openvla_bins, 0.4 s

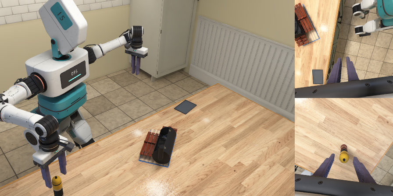R -355 311 1063, -6 84 54, -47 46 -75, 67. L -73 -160 1676, -6 83 55, -88 -31 37, 17. Base. Camera 1094, 6 -83 -55

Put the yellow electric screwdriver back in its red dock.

131 88 102 128 128 128 133 128 128 128 128 128 128 33 128 128 128
